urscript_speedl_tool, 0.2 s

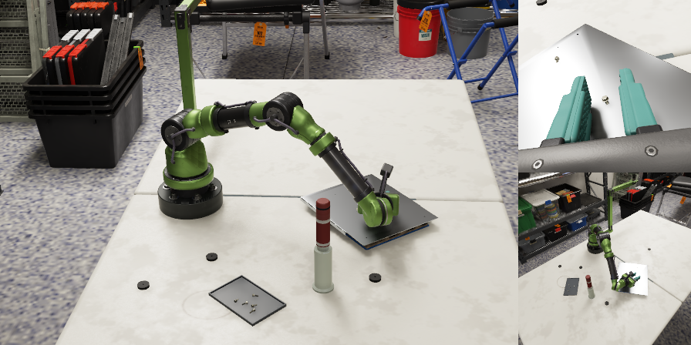R 262 972 1672, 16 35 92, 99 0 -17, 30. Camera 1019, -2 47 88, 100 4 0

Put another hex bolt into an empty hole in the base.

speedl(in_tool([0.000, 0.000, 0.000, 0.00, 0.00, 0.00]), a=5)
rq_move(174)
